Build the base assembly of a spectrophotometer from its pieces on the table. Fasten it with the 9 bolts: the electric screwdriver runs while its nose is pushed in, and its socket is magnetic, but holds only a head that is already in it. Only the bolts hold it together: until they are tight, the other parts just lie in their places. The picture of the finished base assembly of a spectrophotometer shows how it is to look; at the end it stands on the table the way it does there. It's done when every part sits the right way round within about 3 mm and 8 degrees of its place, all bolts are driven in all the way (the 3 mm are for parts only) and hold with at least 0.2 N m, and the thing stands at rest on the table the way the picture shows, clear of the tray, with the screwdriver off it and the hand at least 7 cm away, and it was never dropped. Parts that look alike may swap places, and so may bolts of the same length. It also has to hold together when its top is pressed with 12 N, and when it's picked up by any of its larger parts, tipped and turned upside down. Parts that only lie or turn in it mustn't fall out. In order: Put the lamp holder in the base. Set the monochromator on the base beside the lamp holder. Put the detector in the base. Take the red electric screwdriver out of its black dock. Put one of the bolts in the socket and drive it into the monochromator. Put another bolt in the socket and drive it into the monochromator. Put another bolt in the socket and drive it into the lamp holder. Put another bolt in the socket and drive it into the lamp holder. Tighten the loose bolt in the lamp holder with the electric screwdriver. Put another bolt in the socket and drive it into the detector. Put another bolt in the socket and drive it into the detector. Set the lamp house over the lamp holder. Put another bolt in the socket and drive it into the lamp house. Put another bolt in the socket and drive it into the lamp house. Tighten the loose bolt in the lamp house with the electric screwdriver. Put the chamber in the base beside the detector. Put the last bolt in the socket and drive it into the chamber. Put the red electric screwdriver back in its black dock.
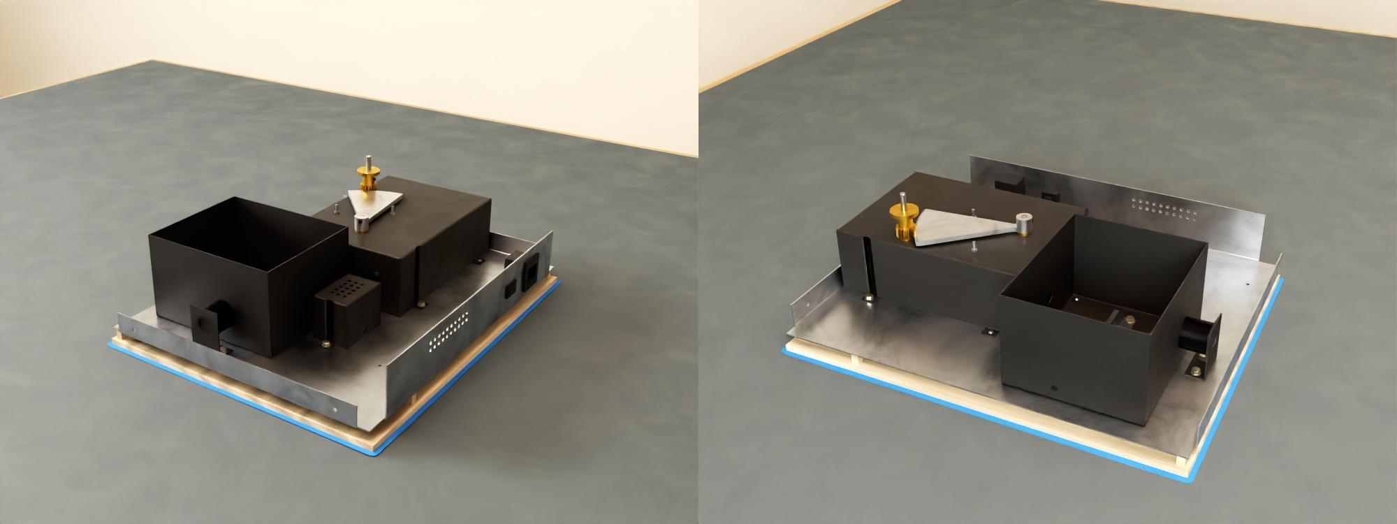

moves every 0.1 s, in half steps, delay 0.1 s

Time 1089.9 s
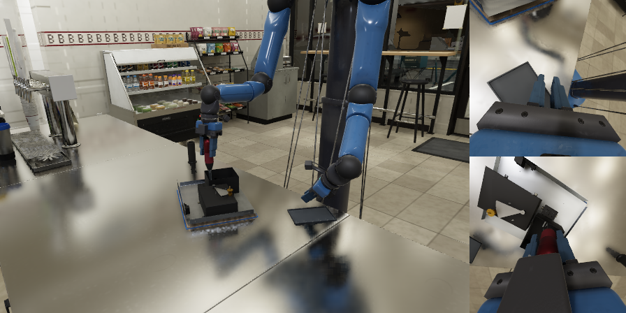C521 R469607536491599487418500557035e527547604 L559637501460572556559474576016e612552530

R498498501
hold
hold
hold
hold
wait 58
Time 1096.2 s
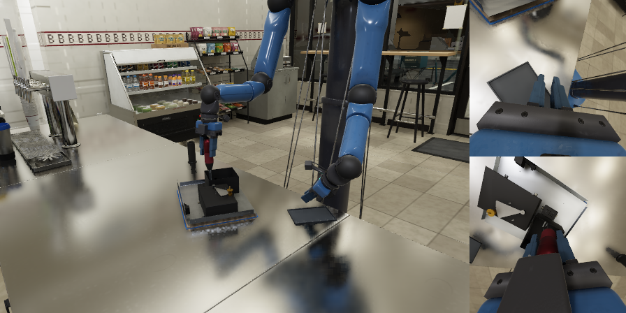C521 R469607536492599487418500557035e527547604 L559637501460572556559474576016e612552530

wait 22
R500496500
R500492500
R500480503
R499466506
R499452506
R500436503
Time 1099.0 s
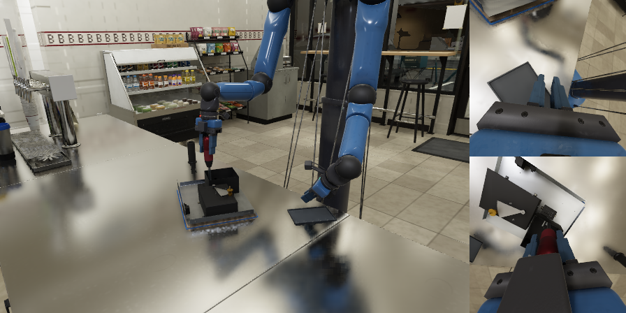C521 R469602537491599488418500557035e527547604 L559637501460572556559474576016e612552530

R498428507500502500500
R496428515500504500500
R487440540500512500500
R474454569500522500500
R470466590500528500500
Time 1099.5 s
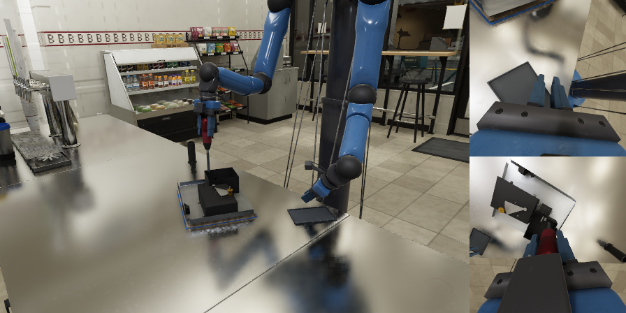C521 R467584544490599488422499563035e527548607 L559637501460572556559474576016e612552530

R468472598500532500500
R468476604500534500500
R466478602500532500500
R468482601502532499500
R468484601502534499500
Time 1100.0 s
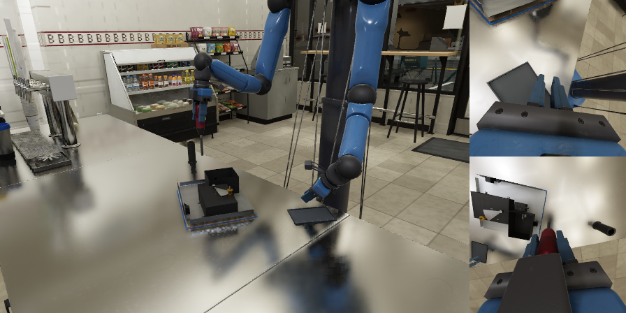C521 R457578571487599491444500583035e528550616 L559637501460572556559474576016e612552530

R468486601500534500500
R466488602501534502500
R466490605501534502500
R466492605500532500500
R468494604500532500500
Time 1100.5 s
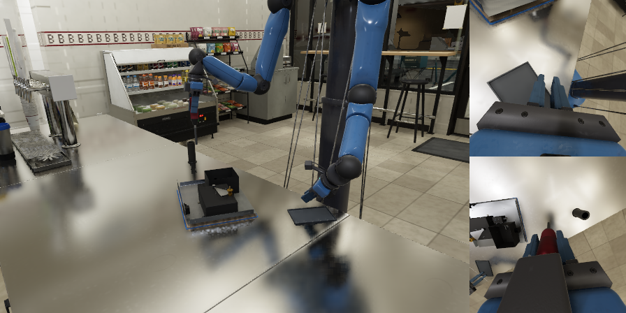C521 R448575600485599496474500596035e526550623 L559637501460572556559474576016e612552530

R466494602503534500500
R467498599503534500500
R467504597500532500500
R476510575500524500500
R485512546501514502500
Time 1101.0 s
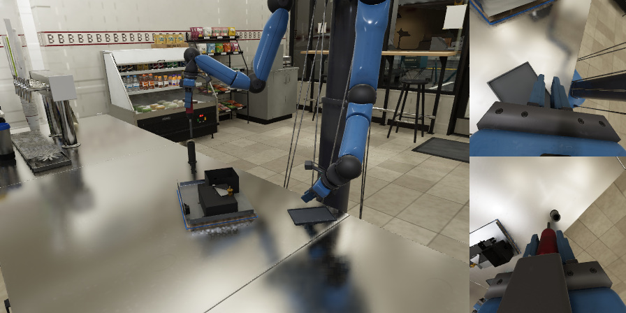C521 R440575625485599500501500600035e522549628 L559637501460572556559474576016e612552530

R493510520501508502500
R499502506
hold
hold
hold
